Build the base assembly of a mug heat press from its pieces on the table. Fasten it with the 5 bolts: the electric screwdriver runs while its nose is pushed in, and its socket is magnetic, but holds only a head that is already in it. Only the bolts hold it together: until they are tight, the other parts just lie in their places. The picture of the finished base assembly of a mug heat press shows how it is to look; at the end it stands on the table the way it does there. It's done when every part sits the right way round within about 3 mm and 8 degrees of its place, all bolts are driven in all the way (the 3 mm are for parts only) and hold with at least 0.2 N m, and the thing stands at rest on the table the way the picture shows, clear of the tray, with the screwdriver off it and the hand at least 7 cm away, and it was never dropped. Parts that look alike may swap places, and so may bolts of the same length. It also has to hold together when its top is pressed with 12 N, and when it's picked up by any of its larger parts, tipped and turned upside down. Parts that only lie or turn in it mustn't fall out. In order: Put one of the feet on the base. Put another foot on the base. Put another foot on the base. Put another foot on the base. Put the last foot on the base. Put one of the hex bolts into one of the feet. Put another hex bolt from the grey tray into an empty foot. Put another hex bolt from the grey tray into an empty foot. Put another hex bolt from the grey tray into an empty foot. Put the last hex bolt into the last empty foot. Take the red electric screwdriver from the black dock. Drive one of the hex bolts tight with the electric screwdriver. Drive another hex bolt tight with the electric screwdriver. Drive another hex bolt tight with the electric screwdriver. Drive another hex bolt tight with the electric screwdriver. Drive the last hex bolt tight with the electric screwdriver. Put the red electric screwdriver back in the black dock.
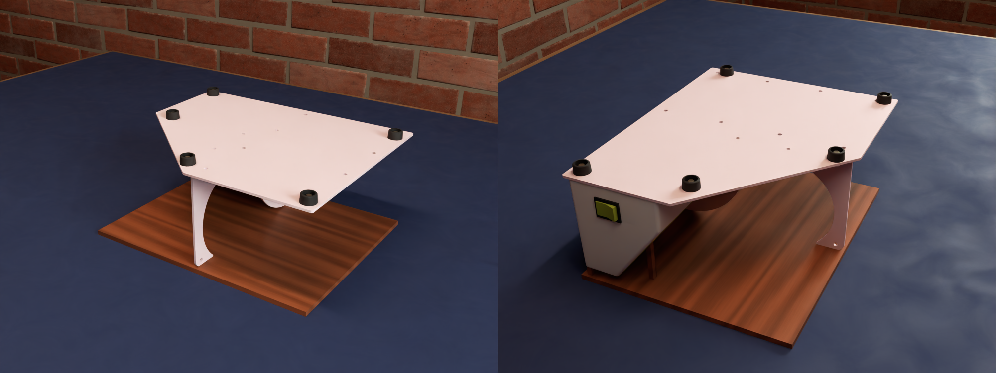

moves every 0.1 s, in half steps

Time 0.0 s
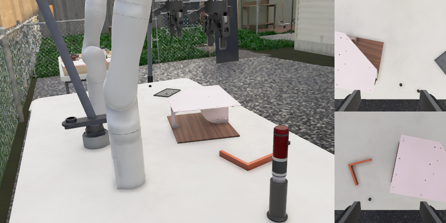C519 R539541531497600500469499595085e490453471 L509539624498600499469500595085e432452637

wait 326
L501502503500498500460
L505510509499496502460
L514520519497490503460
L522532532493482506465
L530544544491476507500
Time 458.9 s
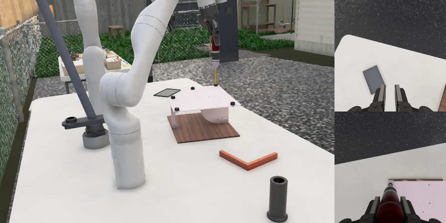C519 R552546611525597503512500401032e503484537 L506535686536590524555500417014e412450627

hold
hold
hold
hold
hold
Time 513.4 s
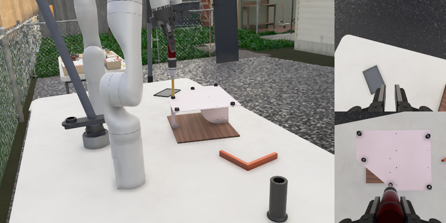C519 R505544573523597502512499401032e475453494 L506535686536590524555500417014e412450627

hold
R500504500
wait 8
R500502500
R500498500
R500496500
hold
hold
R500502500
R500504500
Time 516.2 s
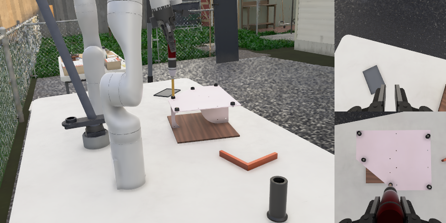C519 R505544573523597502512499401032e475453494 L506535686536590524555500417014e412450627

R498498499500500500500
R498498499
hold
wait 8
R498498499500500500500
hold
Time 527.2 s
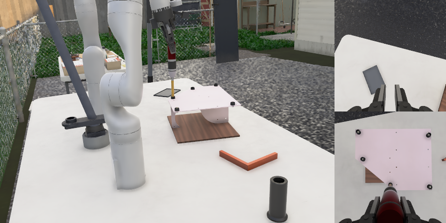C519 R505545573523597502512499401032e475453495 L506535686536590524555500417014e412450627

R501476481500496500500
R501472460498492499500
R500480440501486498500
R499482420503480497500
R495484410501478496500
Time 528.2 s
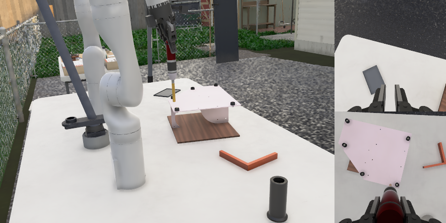C519 R503540540525596509537500407032e461450458 L506535686536590524555500417014e412450627

R500504485498498499500
hold
R501498498500500500500
R500498500
hold
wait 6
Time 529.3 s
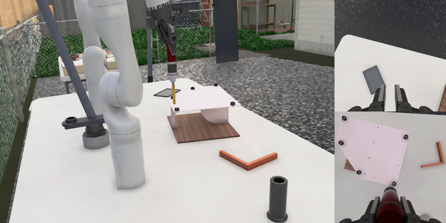C519 R504541538525597509537499407032e460451457 L506535686536590524555500417014e412450627

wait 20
R503500499498500499500
R508502497496500500500
R510504496496500500500
R511504494496500500500
R506502496
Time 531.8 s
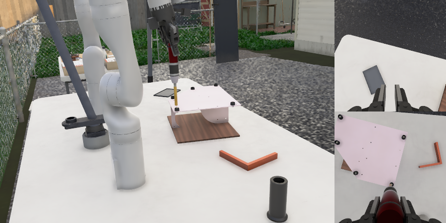C519 R505542537525597506537496407032e461450459 L506535686536590524555500417014e412450627

R503502499
hold
R500502500
hold
hold
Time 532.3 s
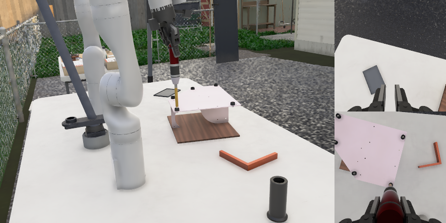C519 R506543537525597505537496407032e461450459 L506535686536590524555500417014e412450627

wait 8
R503498499
R503496499501500503500
R503496499
hold
hold
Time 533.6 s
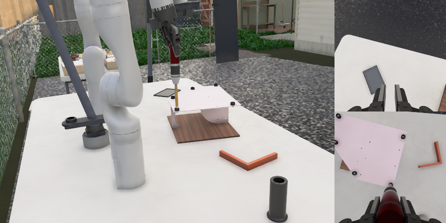C519 R506543536523597506537497407032e461450459 L506535686536590524555500417014e412450627

hold
hold
hold
hold
hold
hold
hold
R499500502
R501500503497500501500
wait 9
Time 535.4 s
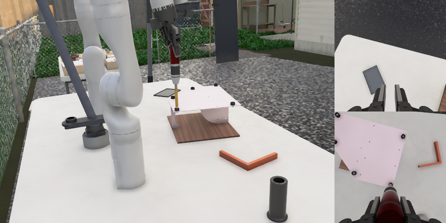C519 R506543537523597505537496407032e462450460 L506535686536590524555500417014e412450627

R500500500
R500504500
R500506500
hold
hold
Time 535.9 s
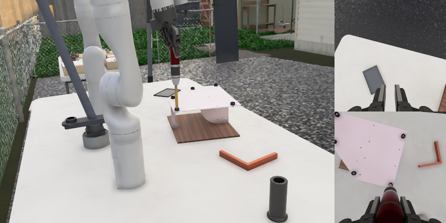C519 R506544537523597505537496407032e462450461 L506535686536590524555500417014e412450627

hold
hold
R500500500
hold
R500502500
R501504498
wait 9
R500502500
R500498500
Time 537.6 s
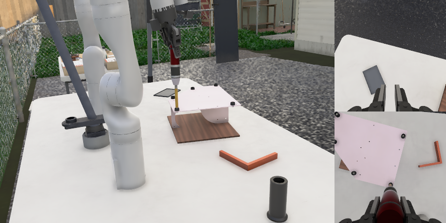C519 R506544537523597505537496407032e462450460 L506535686536590524555500417014e412450627

R500496500
hold
hold
R499500502
R499504502
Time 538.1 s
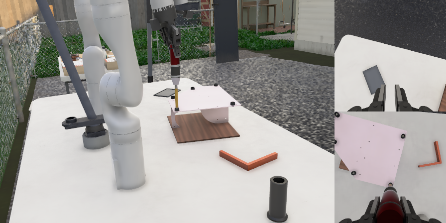C519 R506544537523597505537496407032e462450461 L506535686536590524555500417014e412450627

hold
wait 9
R500500500
R500502500
R500506500
R500508500
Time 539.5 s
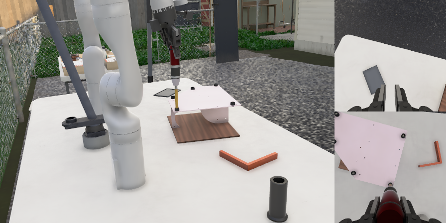C519 R506544537523597505537496407032e462450461 L506535686536590524555500417014e412450627

R500510500
R500510500
R500510500
R501510498
hold
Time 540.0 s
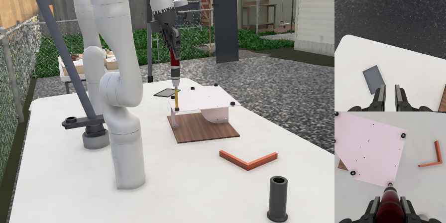C519 R506545537523597504537495407032e462450461 L506535686536590524555500417014e412450627

hold
hold
hold
hold
hold
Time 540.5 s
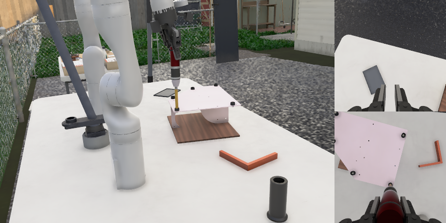C519 R506545537523597504537495407032e462450461 L506535686536590524555500417014e412450627

hold
R500510500
hold
hold
hold
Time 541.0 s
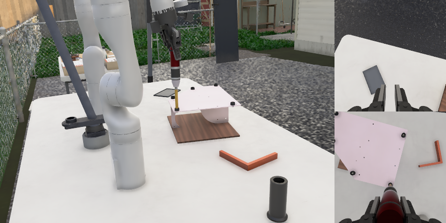C519 R506546537523597504537495407032e462450462 L506535686536590524555500417014e412450627

R499508497
hold
hold
hold
R500510500
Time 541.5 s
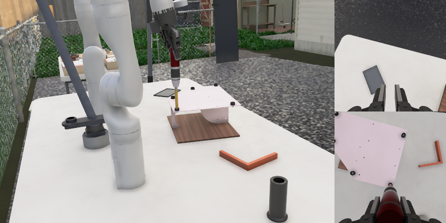C519 R506546537523597505537496407032e462450461 L506535686536590524555500417014e412450627

hold
hold
hold
hold
hold
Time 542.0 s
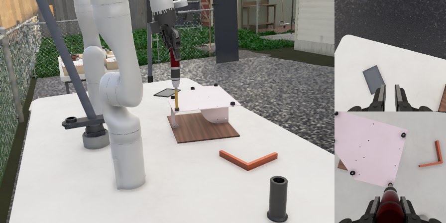C519 R506546537523597504537495407032e462450461 L506535686536590524555500417014e412450627

R500510500
hold
hold
hold
hold
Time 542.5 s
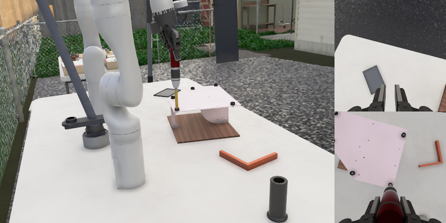C519 R506546537523597504537495407032e462450461 L506535686536590524555500417014e412450627

hold
hold
hold
R500508500
hold
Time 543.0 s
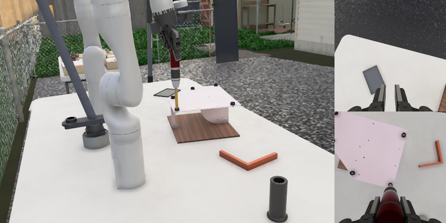C519 R506546537523597504537495407032e462450461 L506535686536590524555500417014e412450627

hold
hold
hold
hold
hold
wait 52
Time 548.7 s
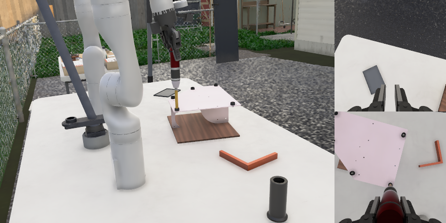C519 R506546537523597504537495407032e462450462 L506535686536590524555500417014e412450627

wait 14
R500504500
R500500500
R501496498
R501490498
R499482497
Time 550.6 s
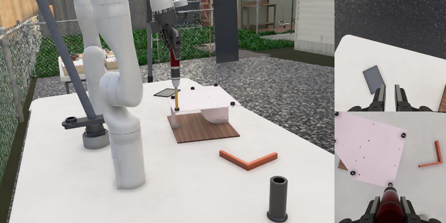C519 R506545537523597505537496407032e462450461 L506535686536590524555500417014e412450627

R504470491500502500500
R509468478500504500500
R520474461500508500500
R527482442502512501500
R537490424499518502500
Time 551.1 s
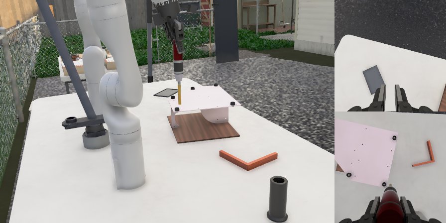C519 R510539528523597504532496405032e458451455 L506535686536590524555500417014e412450627

R541496413500520500500
R544500410500520500500
R543500407500518500500
R542500409500520500500
R541500407500520500500
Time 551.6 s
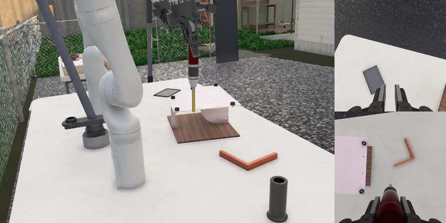C519 R521539504522597500514497401032e449453448 L506535686536590524555500417014e412450627

R541498409500520500500
R542500411500520500500
R542500411501520498500e491502496
R543502407501520498500
R543500407501520498500
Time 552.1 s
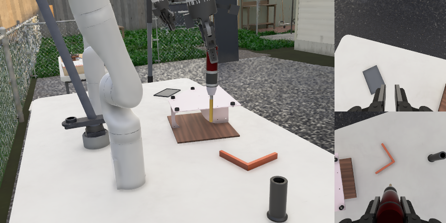C519 R531540482522597498498498400032e445454447 L506535686536590524555500417014e412450627

R542502411500520500500
R540500410499520497500
R538502410499520497500
R538500410499520497500
R540498410499518497500
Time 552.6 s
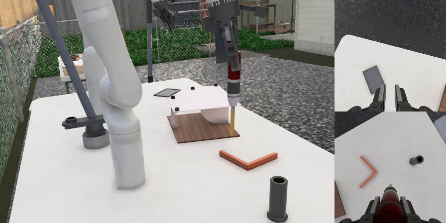C519 R543541454522597494478499403032e448452453 L506535686536590524555500417014e412450627

R541496409499520497500
R542498409499520497500
R544502410497520497500
R544504410497520497500
R539508417499518497500
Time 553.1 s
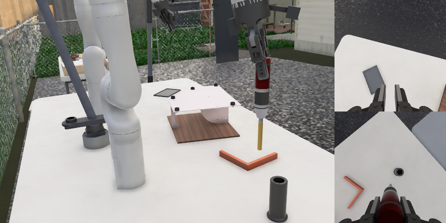C519 R554541430523597489460499408032e465450467 L506535686536590524555500417014e412450627

R532512431499514497500
R522520451499510497500e568508534
R514526469498506499500
R508528486498504499500
R504522495
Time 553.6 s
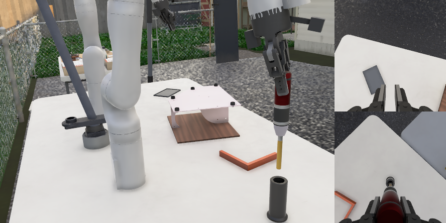C519 R560547417522597487453499412032e483452476 L506535686536590524555500417014e412450627

R500510500
hold
R499498502
hold
hold
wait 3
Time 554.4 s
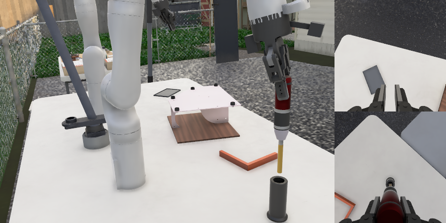C519 R560549417523596486452499412032e483452476 L506535686536590524555500417014e412450627

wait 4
R500500500
R500506500
R499514502
R499524502
R500534500
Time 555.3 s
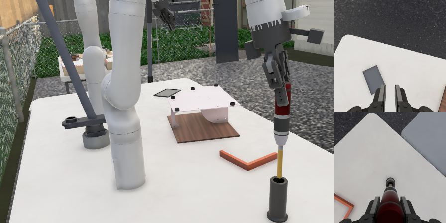C519 R560553417523596486452499412032e485452476 L506535686536590524555500417014e412450627

R500546500
R499556502
R497562501
R497560501
R497554501
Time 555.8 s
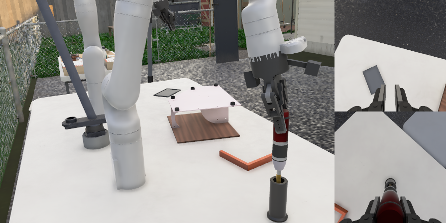C519 R560569418523596486452499412032e493454477 L506535686536590524555500417014e412450627

R499544502
R500530500
R500520500
R500514500
R500508500
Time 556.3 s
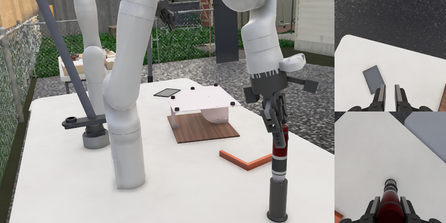C519 R560576418523596486452499412032e498455477 L506535686536590524555500417014e412450627

R500504500
R499502502
hold
hold
hold
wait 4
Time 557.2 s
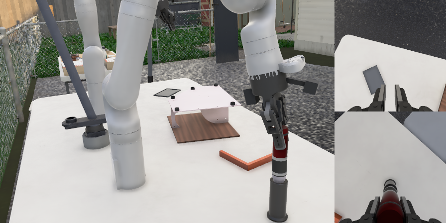C519 R560577418523596485452498412032e498455477 L506535686536590524555500417014e412450627

hold
hold
R499502502502500501528
hold
R499500502
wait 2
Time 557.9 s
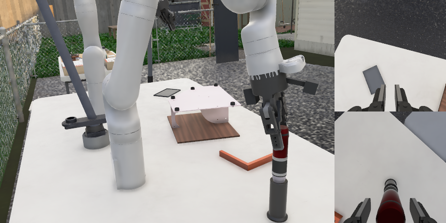C519 R560577418523596486452498412060e499455477 L506535686536590524555500417014e412450627

hold
R500496500
R501490498
R503478499
R502462501
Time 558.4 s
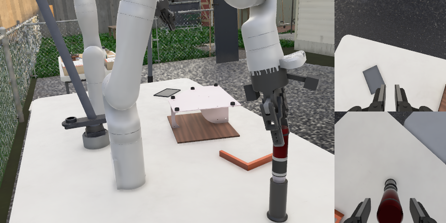C519 R560574418523596486452499412060e497455477 L506535686536590524555500417014e412450627

R502450501
R500444500
R500446500
R501448498e478494502
R500456500
